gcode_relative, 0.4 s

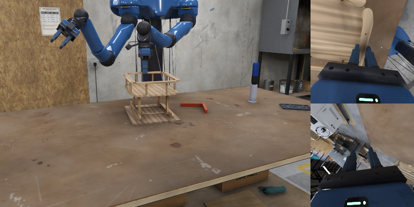R 600 -651 353, 62 -53 -58, 5 76 -65, 38. L 570 -224 196, 0 0 -100, -100 3 0, 20. Base. Camera 1967 -540 406, -93 25 -26, 26 97 0

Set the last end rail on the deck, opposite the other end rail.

T2 G91 G1 X0.0 Y0.0 Z0.0 A0.0 B0.0 C0.0 S38.3
